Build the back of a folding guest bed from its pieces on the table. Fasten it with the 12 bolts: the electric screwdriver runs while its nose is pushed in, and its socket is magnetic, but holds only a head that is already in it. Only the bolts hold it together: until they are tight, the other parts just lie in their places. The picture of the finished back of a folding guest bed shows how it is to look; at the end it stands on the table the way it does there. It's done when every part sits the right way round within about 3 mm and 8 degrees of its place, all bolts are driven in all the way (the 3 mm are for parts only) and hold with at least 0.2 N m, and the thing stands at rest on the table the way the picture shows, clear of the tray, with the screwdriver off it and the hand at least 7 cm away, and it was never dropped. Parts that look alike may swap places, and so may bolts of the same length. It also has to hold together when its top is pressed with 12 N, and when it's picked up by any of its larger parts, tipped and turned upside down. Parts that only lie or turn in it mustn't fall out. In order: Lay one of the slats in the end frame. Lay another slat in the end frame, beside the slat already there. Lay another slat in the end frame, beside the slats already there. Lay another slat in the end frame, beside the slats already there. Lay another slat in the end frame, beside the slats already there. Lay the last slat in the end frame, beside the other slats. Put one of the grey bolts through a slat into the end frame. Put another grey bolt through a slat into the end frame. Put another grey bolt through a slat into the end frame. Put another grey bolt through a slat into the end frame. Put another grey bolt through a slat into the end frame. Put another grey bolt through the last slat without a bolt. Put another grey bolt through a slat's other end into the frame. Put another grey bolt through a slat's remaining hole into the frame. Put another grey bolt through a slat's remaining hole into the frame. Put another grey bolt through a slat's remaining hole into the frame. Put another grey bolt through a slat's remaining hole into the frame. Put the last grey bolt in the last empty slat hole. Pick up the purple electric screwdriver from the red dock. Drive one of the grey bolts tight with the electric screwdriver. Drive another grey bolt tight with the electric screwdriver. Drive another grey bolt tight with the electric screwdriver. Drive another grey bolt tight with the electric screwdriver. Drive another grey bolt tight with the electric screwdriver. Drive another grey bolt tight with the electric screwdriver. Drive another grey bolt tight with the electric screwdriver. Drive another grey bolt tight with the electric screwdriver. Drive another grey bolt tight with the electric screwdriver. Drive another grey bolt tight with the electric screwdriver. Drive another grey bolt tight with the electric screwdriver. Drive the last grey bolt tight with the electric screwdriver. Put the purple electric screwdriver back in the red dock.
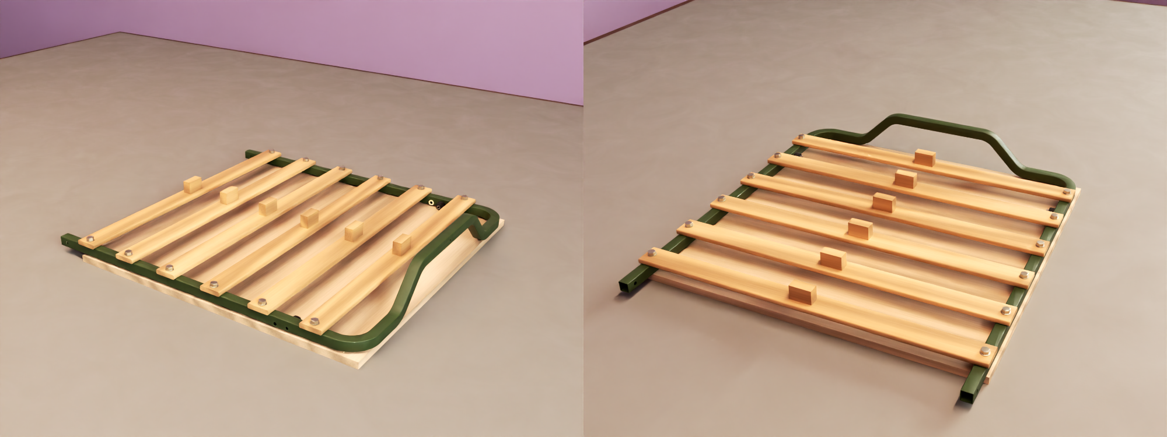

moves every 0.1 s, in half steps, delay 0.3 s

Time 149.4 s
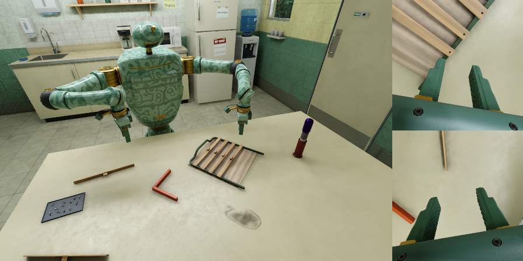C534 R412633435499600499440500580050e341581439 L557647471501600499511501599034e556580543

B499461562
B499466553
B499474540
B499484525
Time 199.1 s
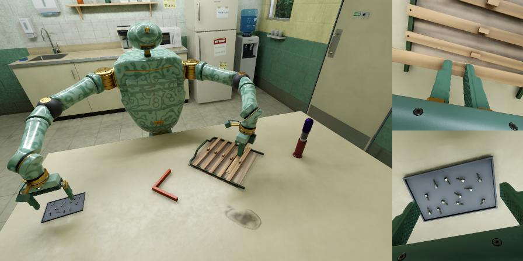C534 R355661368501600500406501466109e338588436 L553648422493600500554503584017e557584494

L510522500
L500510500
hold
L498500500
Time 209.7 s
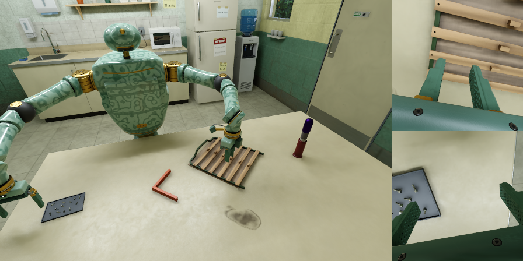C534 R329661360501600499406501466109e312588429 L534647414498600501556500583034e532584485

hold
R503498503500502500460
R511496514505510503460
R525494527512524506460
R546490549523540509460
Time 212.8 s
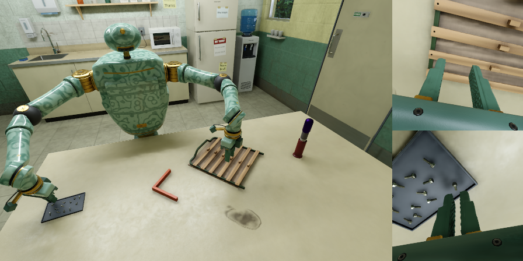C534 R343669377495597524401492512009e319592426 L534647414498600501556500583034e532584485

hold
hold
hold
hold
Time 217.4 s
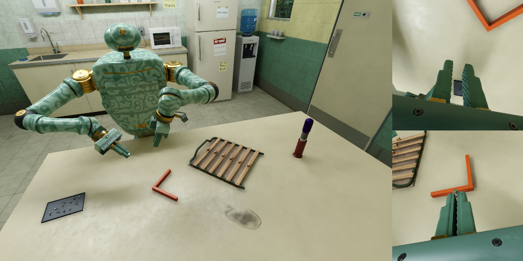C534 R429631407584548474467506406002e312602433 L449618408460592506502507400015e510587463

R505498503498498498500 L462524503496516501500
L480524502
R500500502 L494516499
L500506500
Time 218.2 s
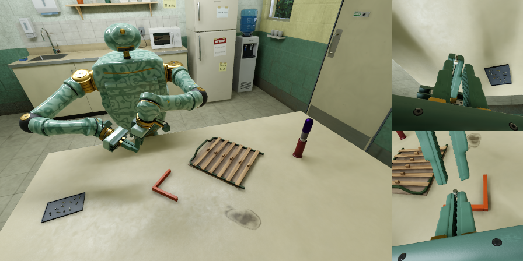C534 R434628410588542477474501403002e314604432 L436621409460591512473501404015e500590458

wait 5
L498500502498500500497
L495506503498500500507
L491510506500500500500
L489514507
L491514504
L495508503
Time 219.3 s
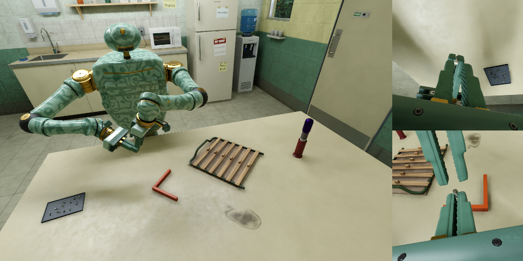C534 R434628410588542477475501403002e314604432 L435622409460591511473500404012e500591458

L498504502
hold
hold
L500498502500500500497
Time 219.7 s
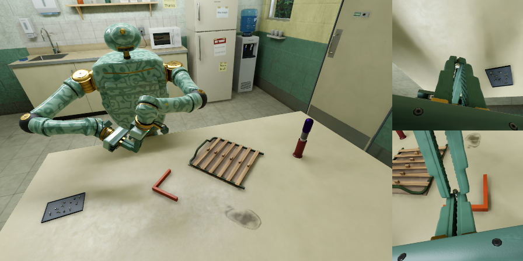C534 R434628410588542477475501403002e314604432 L434625410460591511473500404012e499593458

hold
L498498500500500500497
hold
hold
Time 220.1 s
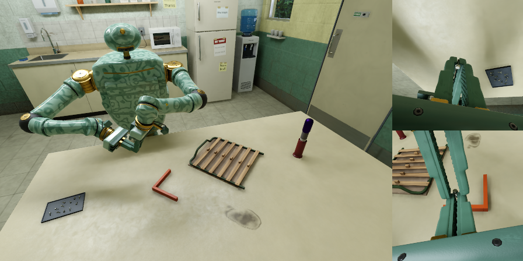C534 R434628410588542477474501403002e314604432 L434625410460591511473500404008e499593458

hold
L500500502
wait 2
R500498500500500500515
R500498500500500500507
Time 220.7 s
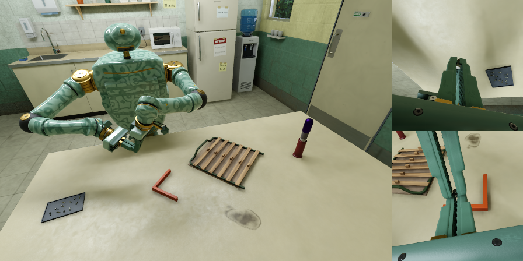C534 R434628410588542477474501403002e314604432 L434625410460591511473500404006e499593458

hold
R500500502500500500497
hold
R500498502500500500497
hold
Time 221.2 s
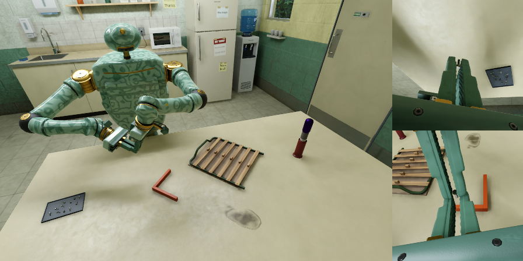C534 R434628410588542477474501403008e314604432 L434625410460591511473500404006e499593458

R492500502
R484502502e483492506
R470502503504502499500
R456504506512502497500
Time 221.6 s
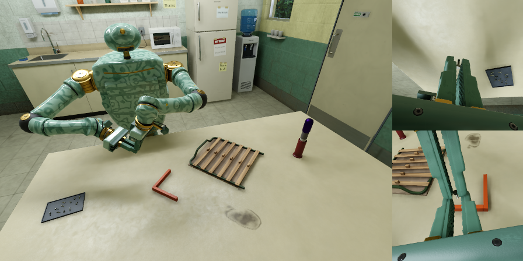C534 R434628410588542477474501403011e313604432 L434625410460591511473500404006e499593458

R451510499530504497503 L507502503500502500500
R455514490553508498500 L520508506
R456516479566512499497 L540516511500506500500
R455518473570516502500 L560524519500510500500
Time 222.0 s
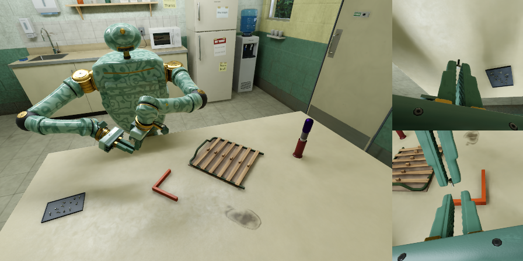C534 R426630410588543479473509404014e306600436 L434625410460591512473500404006e500593459

R455516473575518505500 L571530523500512500500
R455514475574520508500 L577536523500512500500
R457514475573522514500e503486495 L581538524500512500500
R457516475570524519500 L582538526500512500500
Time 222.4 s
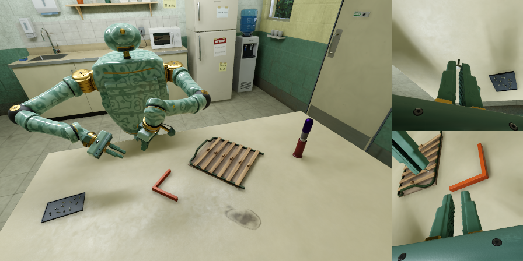C534 R416634405586550493463553423011e302595437 L444629413461591514468500405006e508597464

R457518473567528522503 L580538529502512500500
R455522473565530526500 L578538527502512500500
R453520474562534531497 L576536528500512500500
R451516474559536534500 L575538530500512500500
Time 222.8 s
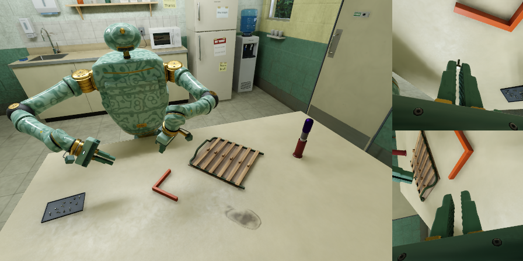C534 R406637399581558508446578469011e304592435 L462638418462591517459500409006e517601473

R451514476555538535500 L575540530500512498500
R451516476552542537500 L574542526500512498500
R451518474546544541500 L564542518500510500500
R451518472542546542500 L546542512500508500500
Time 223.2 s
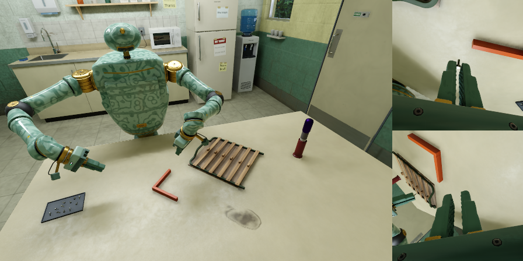C534 R396642393570569519428566522011e307588432 L479647424463591521451500413006e524605482

R452518470538550543503 L526538504
R454520468535554543500 L510530498
R453520466531556544497 L502518498
R451518464526558543500 L502508500
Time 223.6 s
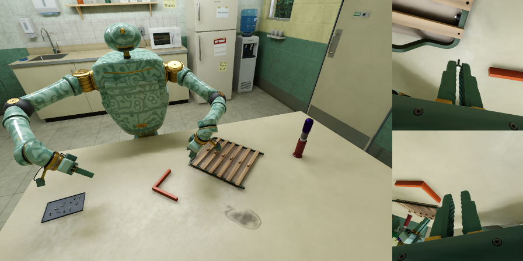C534 R385646387555580524430528566011e312584429 L492656428465591524444500417006e525608486

R451516466520560541500e524480488
R451514466516562542500
R451514466511564541500
R454514468508566537500
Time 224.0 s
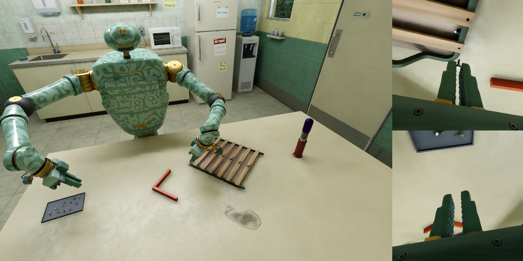C534 R374650380537590523463491593011e317580426 L492660427465591524445500417006e524610486

R453516466504566534503
R453516466497568533500
R453514466495570530497
R454514468492572527500
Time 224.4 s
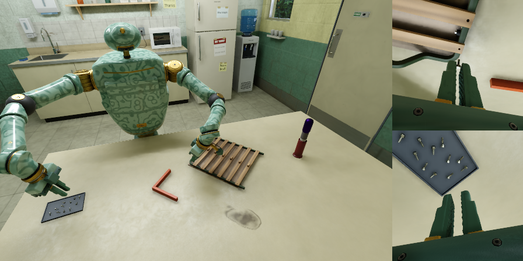C534 R363653372520596518517479596011e321579424 L492660427465591523445500417006e524609486

R456518471488566521497
R461522474488556517500
R473530481490538510500
R486538491495518505500
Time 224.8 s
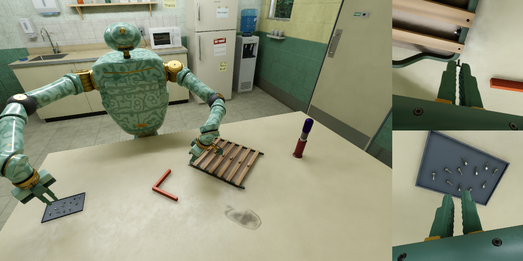C534 R353657365505600507567492574008e322579424 L492660427465591523445500417006e524609486

R493536497498508502500
R498524498498502500500
R500512500
hold
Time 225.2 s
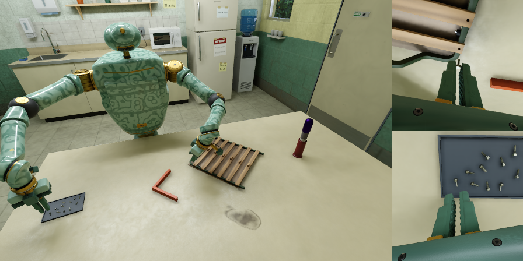C534 R347664362498600501583501555008e323583424 L492660427465591523445500417006e524609486

hold
hold
hold
hold
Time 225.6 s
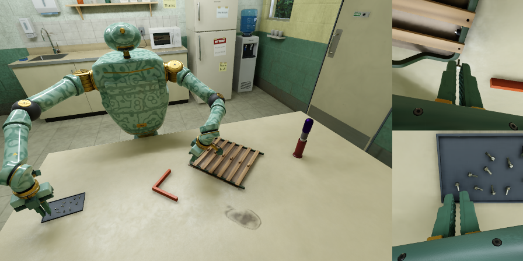C534 R347667361498600500583501555008e324584424 L492660427465591523445500417006e524609486

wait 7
L500506500
L502516502
L502518502
L502514502
hold
hold
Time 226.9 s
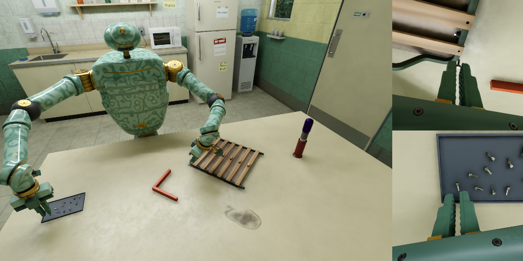C534 R347667361498600500583501555008e324584424 L493662427465591524444500417006e524611486

hold
L500500500
hold
hold
hold
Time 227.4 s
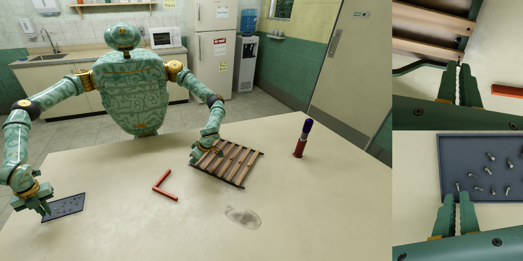C534 R347667361498600500583501555008e324584424 L493664427465591523445500417006e524611486

L500500502
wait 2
L500500500
L500500502
L498500502
hold
L498500500
L500500498
hold
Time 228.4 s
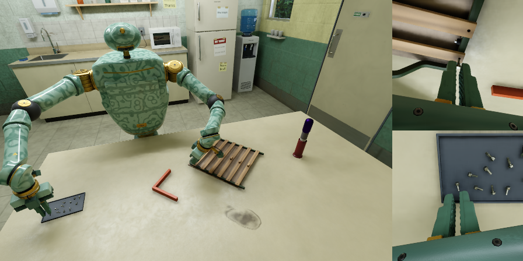C534 R347667361498600500583501555008e324584424 L493664427465591523445500417006e524612486

L502500502
hold
L498500502
hold
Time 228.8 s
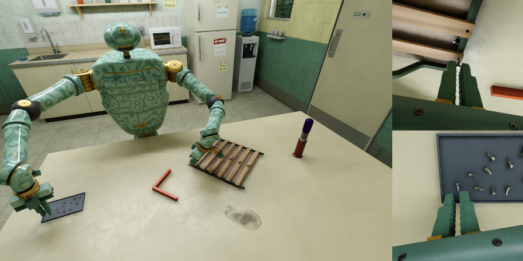C534 R347667361498600500583501555008e324584424 L493664427465591524444500417006e523612486

L498500500
hold
L500500500
L502500500
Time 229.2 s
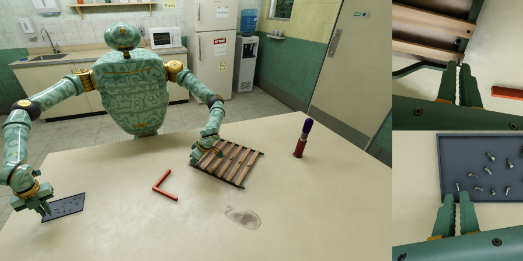C534 R347667361498600500583501555008e324584424 L493665427465591523445500417006e523612486

L502500502
hold
L501500504
hold
L498500502
L496500501
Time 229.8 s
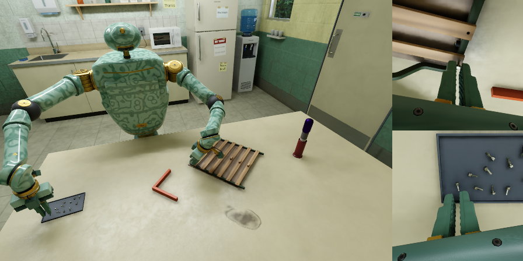C534 R347667361498600500583501555008e324584424 L493665427465591523445500417006e523612486

L496500501
hold
hold
L500500500
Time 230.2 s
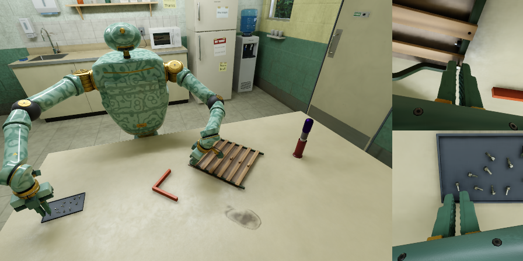C534 R347667361498600500583501555008e324584424 L493665427465591523445500417006e523612486

hold
hold
hold
Le506492499
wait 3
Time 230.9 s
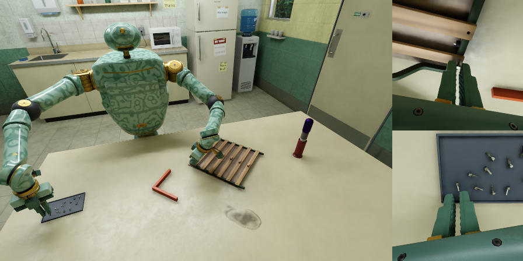C534 R347667361498600500583501555008e324584424 L493665427465591524444500417006e524612486

L500500502
hold
L502500502
hold
L500500500
L500502500
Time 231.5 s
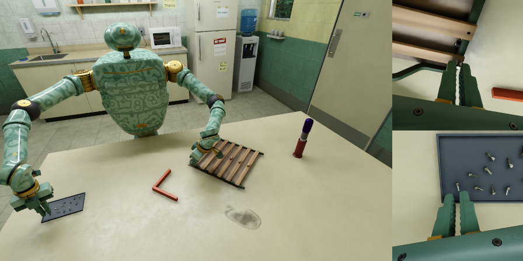C534 R347667361498600500583501555008e323584424 L493666427465591523444500417006e524611486

L498500500
hold
L498500500
L500502500
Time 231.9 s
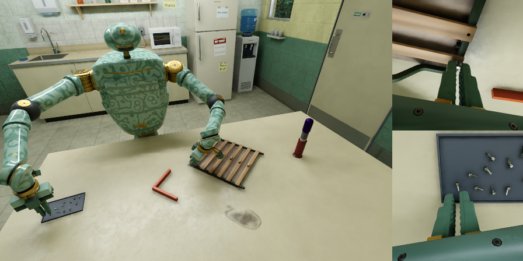C534 R347667361498600500583501555008e323584424 L493666427465591524445500417006e524611486

L502500500
hold
L502500502
L501502504
